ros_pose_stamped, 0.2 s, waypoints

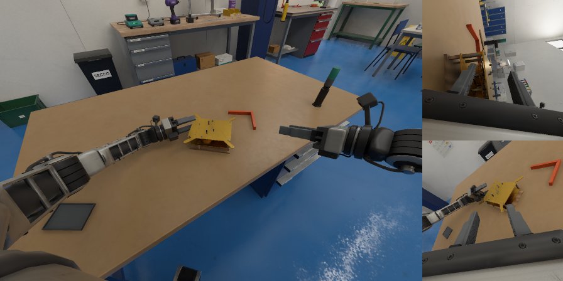R 476 -108 231, 47 81 -34, 71 -58 -40, 50. L 617 225 81, 65 -76 2, -29 -22 93, 58. Base. Head 14 45. Camera 119 19 507, 69 17 -71, 24 -97 0
right_pose: {position: {x: 0.4756, y: -0.1075, z: 0.2307}, orientation: {x: -0.783, y: -0.241, z: -0.422, w: 0.388}}
right_gripper: {position: 0.0503}
left_pose: {position: {x: 0.6173, y: 0.2252, z: 0.0815}, orientation: {x: 0.691, y: 0.115, z: 0.366, w: 0.612}}
left_gripper: {position: 0.0581}
base: {forward: 0.0000, left: 0.0000, turn_left: 0.000}
head: {pan: 0.239, tilt: 0.786}

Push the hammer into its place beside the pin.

right_pose: {position: {x: 0.4757, y: -0.1075, z: 0.2306}, orientation: {x: -0.783, y: -0.242, z: -0.422, w: 0.388}}
left_pose: {position: {x: 0.6230, y: 0.2184, z: 0.0815}, orientation: {x: 0.692, y: 0.115, z: 0.367, w: 0.611}}
